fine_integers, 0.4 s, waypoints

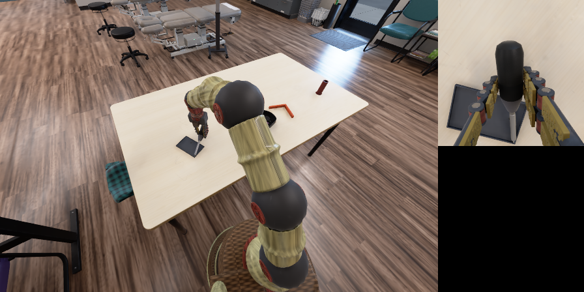R 691 201 59, 13 -6 -99, -40 -92 0, 36. Base. Camera 52 184 793, 58 -8 -81, -13 -99 0
69115,20117,5878,30373,-6370,2183,3561,0,0,0

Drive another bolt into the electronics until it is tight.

68944,20178,5826,30334,-6246,2195,0,-11,13,4
